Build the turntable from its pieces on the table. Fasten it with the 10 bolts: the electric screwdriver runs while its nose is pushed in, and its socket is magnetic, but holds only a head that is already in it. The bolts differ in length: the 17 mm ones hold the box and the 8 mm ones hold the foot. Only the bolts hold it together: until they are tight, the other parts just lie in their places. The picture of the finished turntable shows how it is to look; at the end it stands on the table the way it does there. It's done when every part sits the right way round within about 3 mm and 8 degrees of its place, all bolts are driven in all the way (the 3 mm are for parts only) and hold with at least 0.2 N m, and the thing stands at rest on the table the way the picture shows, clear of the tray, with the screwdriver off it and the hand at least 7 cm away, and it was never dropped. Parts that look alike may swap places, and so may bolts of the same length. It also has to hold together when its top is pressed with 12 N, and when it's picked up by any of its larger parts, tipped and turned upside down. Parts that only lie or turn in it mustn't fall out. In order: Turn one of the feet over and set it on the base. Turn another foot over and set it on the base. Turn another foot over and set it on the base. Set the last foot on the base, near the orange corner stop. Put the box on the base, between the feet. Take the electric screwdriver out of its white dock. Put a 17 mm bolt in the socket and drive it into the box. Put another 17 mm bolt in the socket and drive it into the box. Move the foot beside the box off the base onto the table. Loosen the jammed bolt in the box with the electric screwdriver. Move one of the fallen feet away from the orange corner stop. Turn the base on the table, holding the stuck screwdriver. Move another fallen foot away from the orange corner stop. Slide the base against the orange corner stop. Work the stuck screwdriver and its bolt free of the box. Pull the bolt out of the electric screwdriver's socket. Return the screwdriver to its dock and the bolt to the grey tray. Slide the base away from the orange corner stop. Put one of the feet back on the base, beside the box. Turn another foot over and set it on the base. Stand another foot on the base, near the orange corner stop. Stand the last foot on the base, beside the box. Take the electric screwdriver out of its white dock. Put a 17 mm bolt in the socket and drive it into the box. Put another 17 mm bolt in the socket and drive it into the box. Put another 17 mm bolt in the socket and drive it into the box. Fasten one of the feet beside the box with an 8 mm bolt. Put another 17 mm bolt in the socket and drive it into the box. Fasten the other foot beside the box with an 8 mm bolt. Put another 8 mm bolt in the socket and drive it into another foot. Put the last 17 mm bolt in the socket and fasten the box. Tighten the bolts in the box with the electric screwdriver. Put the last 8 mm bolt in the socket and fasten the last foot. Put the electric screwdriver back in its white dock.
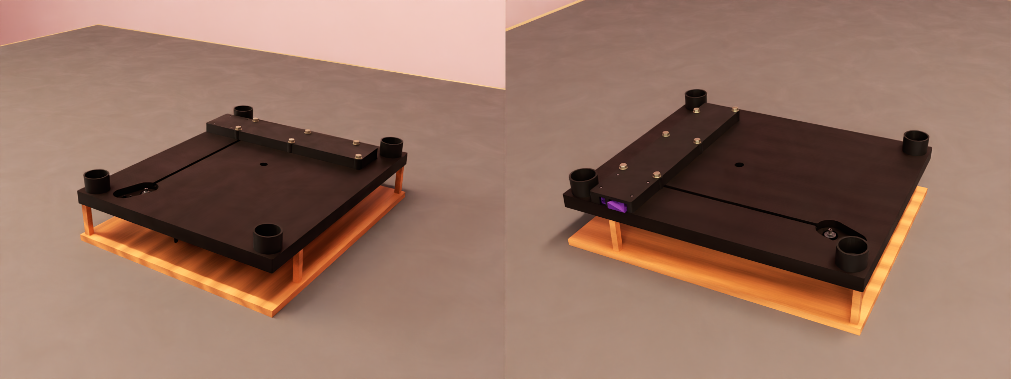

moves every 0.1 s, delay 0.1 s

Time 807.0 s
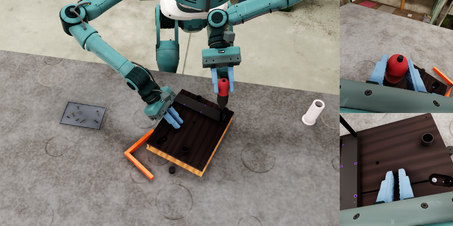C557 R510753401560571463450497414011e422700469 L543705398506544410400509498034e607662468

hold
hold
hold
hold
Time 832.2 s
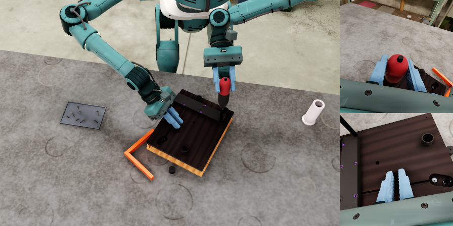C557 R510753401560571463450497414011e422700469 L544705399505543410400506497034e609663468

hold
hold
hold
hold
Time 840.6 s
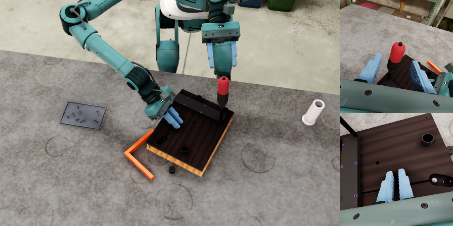C557 R510753401560571463450497414011e422700469 L542697418505542409400506498056e610655473

hold
hold
hold
hold
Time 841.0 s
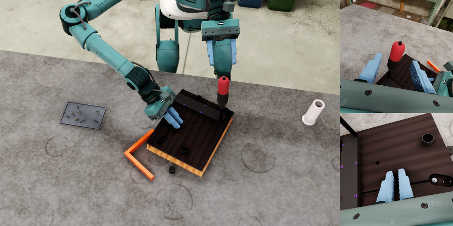C557 R510753401560571463450497414011e422700469 L542697418505542410400506497056e610655473

L499501499e502507496
Le506523488
Le508536483
Le506540483
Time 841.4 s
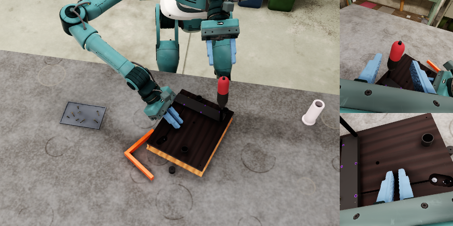C557 R510753401560571463450497414011e422700469 L542697419505543410400507498056e612664469

Le503540485
Le500541487
Le498542488
Le495542490
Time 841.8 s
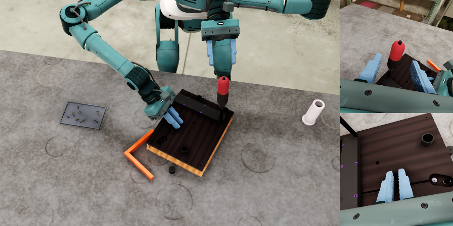C557 R510753401560571463450497414011e422700469 L542697419505543410400507498056e612682463

Le493540493
Re502501498 Le490541495
Le488540497
Re503501498 Le486538499
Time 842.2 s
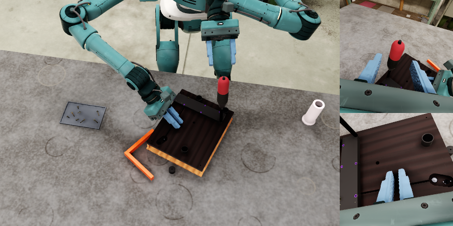C557 R510753401560571463450497414011e422700469 L542697419505543410400507498056e608699460

Le484537501
Re503500498 Le489524502
hold
hold
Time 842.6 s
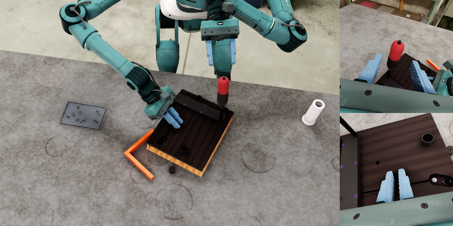C557 R510753401560571463450497414011e422699469 L542697419504543410400507498056e603710461

hold
hold
hold
hold
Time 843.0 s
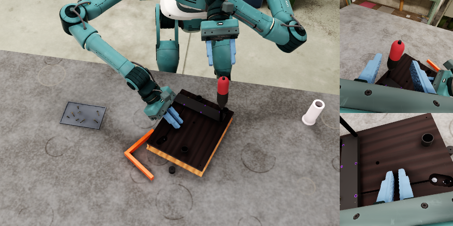C557 R510753401560571463450497414011e422699469 L542697419505543410400507498056e603710461

hold
hold
hold
hold
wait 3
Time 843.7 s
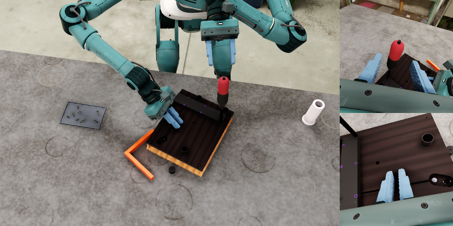C557 R510753401560571463450497414011e422699469 L542697419504543410400507498056e603710461

hold
hold
hold
hold
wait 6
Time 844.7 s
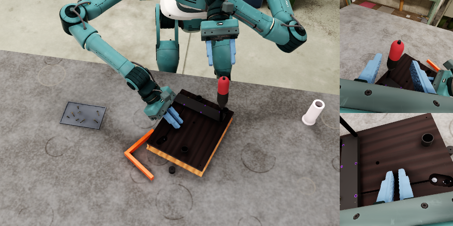C557 R510753401560571463450497414011e422699469 L542697419505543410400507498056e603710461

hold
hold
hold
hold
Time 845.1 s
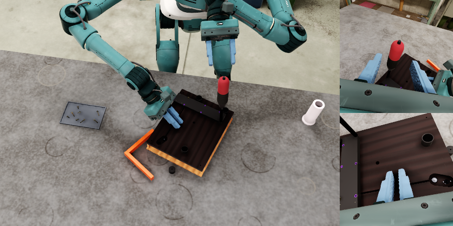C557 R510753401560571463450497414011e422699469 L542697419505543410400507498056e603710461

hold
hold
hold
hold
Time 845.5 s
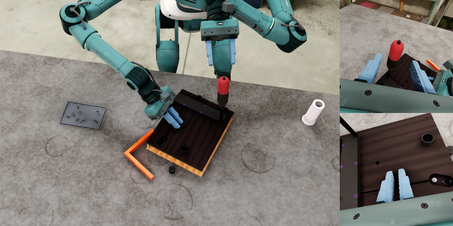C557 R510753401560571463450497414011e422699469 L542697419505543410400507498056e603710461

hold
hold
hold
hold
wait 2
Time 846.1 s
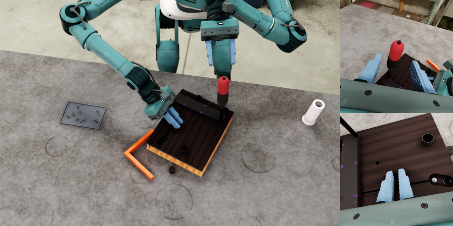C557 R510753401560571463450497414011e422699469 L542697419505543410400507498056e603710461

hold
hold
hold
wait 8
L500503498501501500500
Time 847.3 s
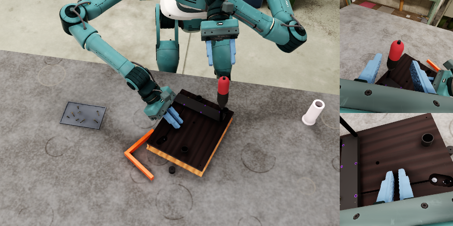C557 R510753401560571463450497414011e422699469 L542697419505543410400507498056e603710461

L499507497503501501500
L498512496505501503500e504503501
L497517496507502505500e507502502
L498523496509502506500e510504503
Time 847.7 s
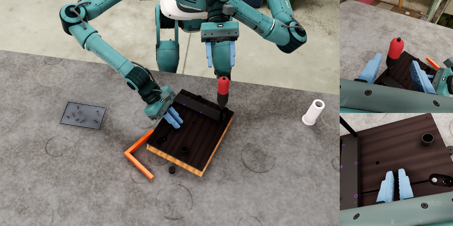C557 R510753401560571463450497414011e422699469 L541701418502547412400504500056e605711461

L498529496512502508500e512505504
L497533497515502510500e514506504
L497537500518502512500e515507506
L496539504521501515500e517508507
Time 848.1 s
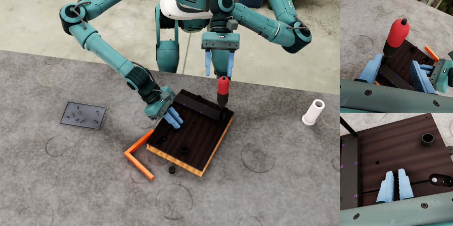C557 R510753401560571463450497414011e422699469 L540712417493561421400492502056e609713462

L496541508523499518500e519508508
L496541513526497519500e520509509
L496538516528495521500e521508511
L496534520531492523500e522508513
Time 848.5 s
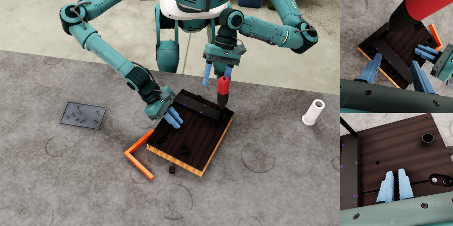C557 R510753401560571463450497414011e422699469 L538732422473582449407464491056e619717467

L496528522533489525500e522509514
L496522522535485526500e523509515
L497513520536483526500e523508515
L498505517538480527500e523507517
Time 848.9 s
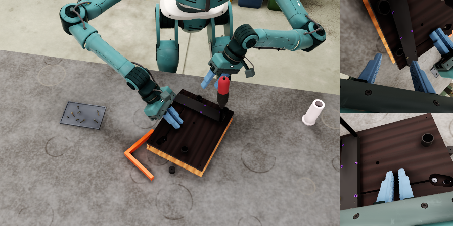C557 R510753401560571463450497414011e422699469 L536744433447584484431447451056e629721473

L500497511539478527500e522506518
L502491504539476526500e521505519
L506487495539475525500e520504519
L511484488538474525500e520503519
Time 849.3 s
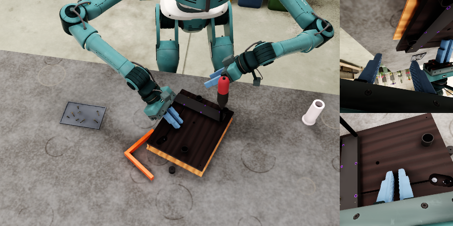C557 R510753401560571463450497414011e422699469 L536741438419559503476471407056e638723481

L516483481538474524500e519503520
L522484474537474524500e517502519
L527486470535474523500
L531490468534475521500e514501518
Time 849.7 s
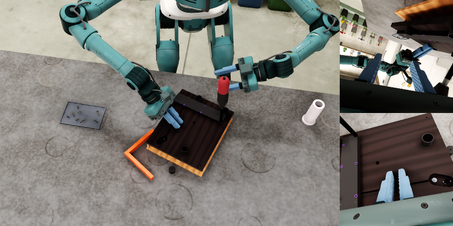C557 R510753401560571463450497414011e422699469 L543733430404527491517526405056e646724490

L533493468531477520500
L536496468528478519500e512498516
L536500471525481517500
L535502474522482515500
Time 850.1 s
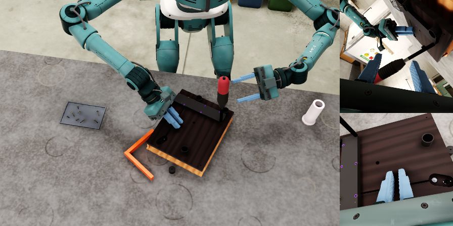C557 R510753401560571463450497414011e422699469 L558729416407509466530571437056e651724497

L532504478519484513500e508498511
L527504482515487511500
L522504486511490509500
L517504490508493506500
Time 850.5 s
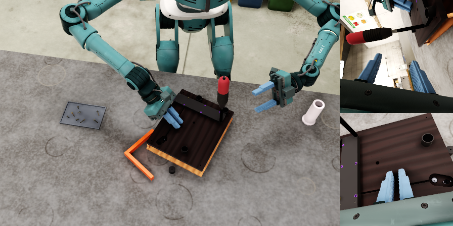C557 R510753401560571463450497414011e422699469 L571729407415504447526590465056e654723501

L509503493505496503500
L503502496
hold
L500501499500500500500
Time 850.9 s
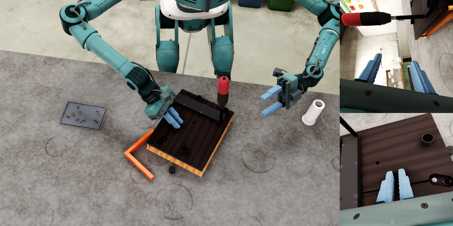C557 R510753401560571463450497414011e422699469 L575730405418504443524593472056e655723502

hold
hold
hold
hold
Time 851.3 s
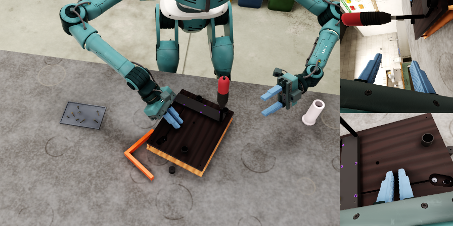C557 R510753401560571463450497414011e422699469 L575730405418504443523593472056e655723502

hold
hold
hold
hold
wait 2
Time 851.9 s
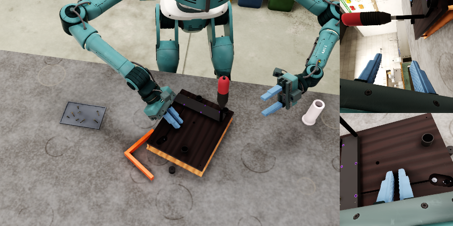C557 R510753401560571463450497414011e422699469 L575730405418504443524593472056e655723502

L497503498500500500460
L490507496500500500460
L485511494500500500460
L481513493
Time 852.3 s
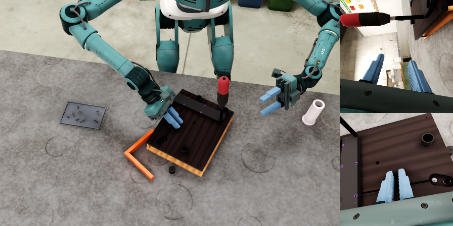C557 R510753401560571463450497414011e422699469 L573731404418504443523593472043e654724501

L481514493
L482515493
L482515493
L482514492
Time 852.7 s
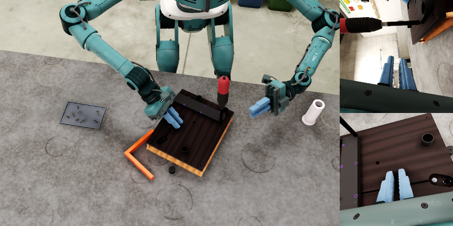C557 R510753401560571463450497414011e422699469 L564737401418503443523593472012e648730495

L482513493
L482513494
L482513494
L484512493
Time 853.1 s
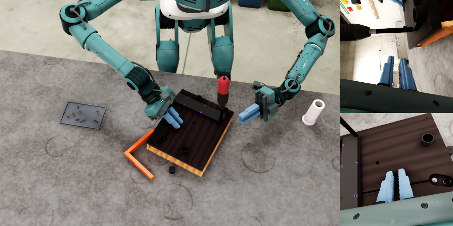C557 R510753401560571463450497414011e422699469 L557742399418503443523593472012e643733492

L486510493
L488506493
L490502493
L491501492
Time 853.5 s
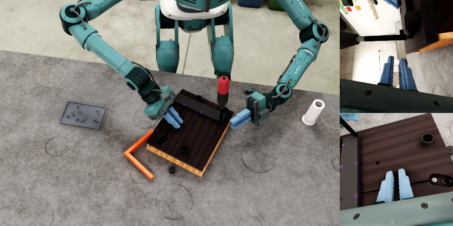C557 R510753401560571463450497414011e422699469 L551746397418503443523593472012e638736489

L490502493
L490501493
L491501493
L491501492
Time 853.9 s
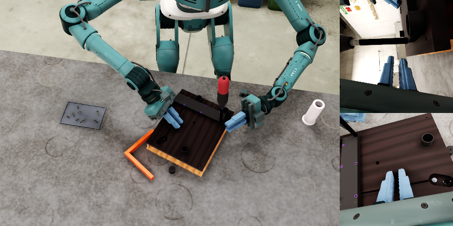C557 R510753401560571463450497414011e422699469 L546746393418503443523593472012e634736485

L491502491
L491501492
L493501493
hold
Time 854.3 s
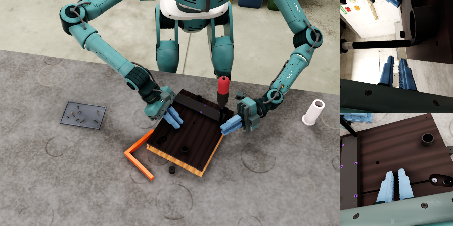C557 R510753401560571463450497414011e422699469 L542746390418503443523593472012e630736482

hold
hold
L500502499
hold
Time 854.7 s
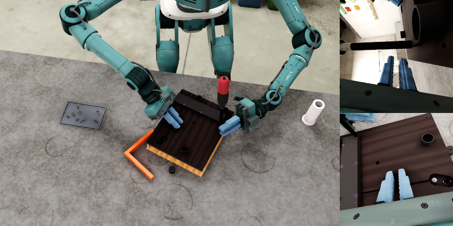C557 R510753401560571463450497414011e422699469 L542746390418503443523593472012e630736482

hold
hold
hold
hold
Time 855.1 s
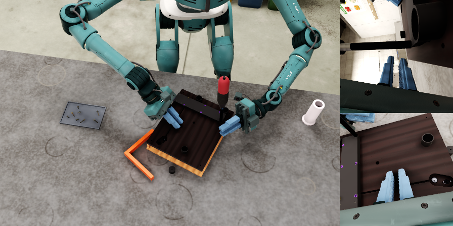C557 R510753401560571463450497414011e422699469 L542746390418503443524593472012e630736482

hold
hold
hold
hold
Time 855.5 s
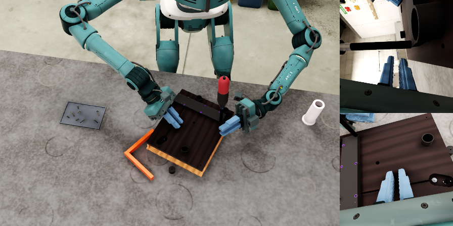C557 R510753401560571463450497414011e422699469 L542746390418503443524593472012e630736482

hold
hold
hold
hold
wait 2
